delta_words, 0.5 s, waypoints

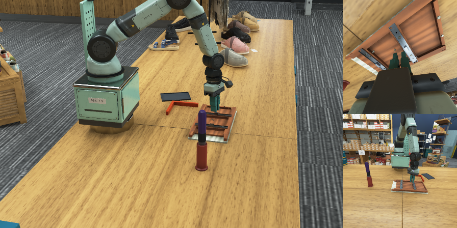R 185 831 1824, 6 100 -4, 60 0 80, 10. Camera 901, -1 43 90, 100 1 0

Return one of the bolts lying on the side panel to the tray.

R left 5 down 16 near 18 tipnear 3 cw 19 tipright 3 open 1
